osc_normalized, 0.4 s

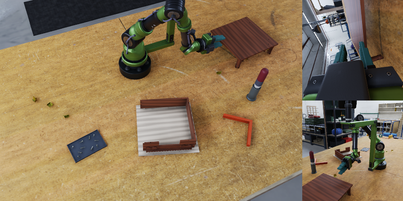R 108 438 120, -8 97 -22, 2 -22 -98, 33. Camera 943 -341 1097, -53 24 -81, 41 91 1

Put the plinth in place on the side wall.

[-0.011, 0.144, -0.235, 0.297, 0.026, -0.011, 0.31]
